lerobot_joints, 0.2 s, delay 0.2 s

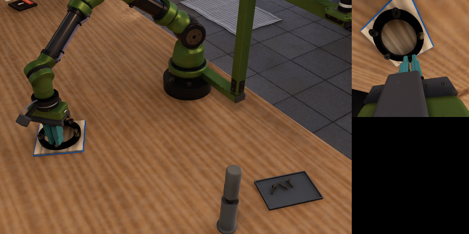R joints 13 47 30 83 -43 67 143, 496 54 45, 0 0 -100, -66 75 0, 10. Camera 685 932 802, -44 -64 -63, -83 56 0
{"j1.pos": 13.1, "j2.pos": 46.7, "j3.pos": 29.6, "j4.pos": 83.2, "j5.pos": -43.3, "j6.pos": 66.8, "j7.pos": 143.3, "grip.pos": 11}

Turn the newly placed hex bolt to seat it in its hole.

{"j1.pos": 13.1, "j2.pos": 46.4, "j3.pos": 29.5, "j4.pos": 83.7, "j5.pos": -43.2, "j6.pos": 66.6, "j7.pos": 143.5, "grip.pos": 0}
